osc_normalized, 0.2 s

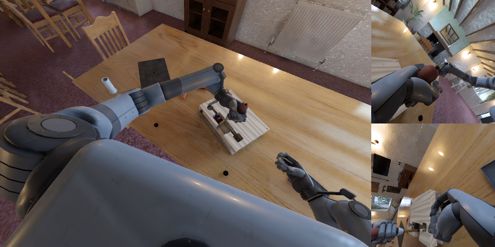R 360 -286 121, 35 94 1, 77 -29 -56, 0, tips 18 39 107, 24 50 109, 6 43 72, -13 41 64. L 398 -86 208, -97 -23 -7, -24 95 20, 0, tips 39 -59 105, 24 -37 71, 6 -35 70, -12 -32 64. Base. Head 21 62. Camera 110 22 647, 44 17 -88, 36 -93 0

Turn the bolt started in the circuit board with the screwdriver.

[0.000, 0.000, 0.000, 0.000, 0.000, 0.000, 1.00, 0.000, 0.000, 0.000, 0.000, 0.000, 0.000, 0.000, 0.000, 0.000, 0.000, 0.000, 0.000, -0.003, -0.005, -0.014, 0.000, 0.000, 0.000, 1.00, 0.000, 0.000, 0.000, 0.000, 0.000, 0.000, 0.000, 0.000, 0.000, 0.000, 0.000, 0.000, 0.000, 0.000, 0.000, 0.000, 0.000]
